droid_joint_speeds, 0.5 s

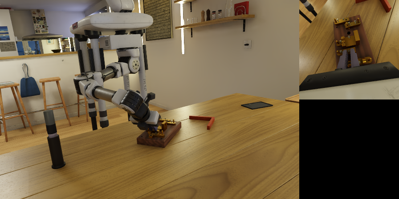R joints 67 82 -93 83 -55 99 -106, 676 -121 56, -39 59 -71, 83 56 0, 10. Torso joints 580. Base. Camera 1426 -564 399, -84 49 -24, 52 85 -7

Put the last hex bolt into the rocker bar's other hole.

[-0.02, 0.14, 0.10, 0.22, 0.03, -0.04, 0.20, 0.91, 0.000, 0.000, 0.000, 0.000]
